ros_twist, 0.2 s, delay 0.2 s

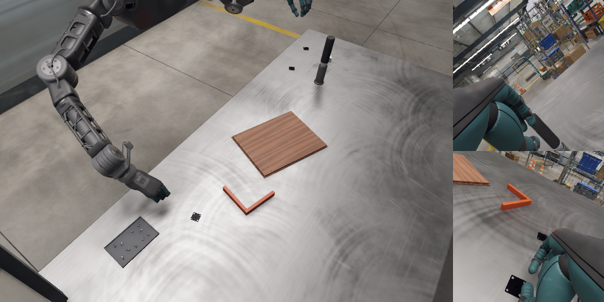R 516 -578 31, -3 20 -98, 99 16 0, 7, tips 17 31 106, 18 63 107, 6 44 74, -10 40 66. L 530 343 305, 41 0 -91, -90 17 -40, 15, tips 15 -32 124, 21 -62 126, 4 -62 125, -12 -63 122. Base. Camera 1057 -923 962, -38 52 -76, 81 59 0

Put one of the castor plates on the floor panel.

right_twist: {linear: {x: -0.001, y: -0.007, z: -0.004}, angular: {x: 0.00, y: 0.00, z: 0.00}}
right_gripper: {position: 0.007}
right_thumb: {thumb_x: 0.000, thumb_y: 0.000, thumb_z: 0.000}
right_index: {index_x: 0.000, index_y: 0.000, index_z: 0.000}
right_middle: {middle_x: 0.000, middle_y: 0.000, middle_z: 0.000}
right_ring: {ring_x: 0.000, ring_y: 0.000, ring_z: 0.000}
left_twist: {linear: {x: 0.000, y: 0.003, z: 0.002}, angular: {x: -0.01, y: -0.02, z: 0.00}}
left_gripper: {position: 0.016}
left_thumb: {thumb_x: 0.000, thumb_y: 0.000, thumb_z: 0.000}
left_index: {index_x: 0.000, index_y: 0.000, index_z: 0.000}
left_middle: {middle_x: 0.000, middle_y: 0.000, middle_z: 0.000}
left_ring: {ring_x: 0.000, ring_y: 0.000, ring_z: 0.000}
cmd_vel: {linear: {x: 0.000, y: 0.000}, angular: {z: 0.00}}
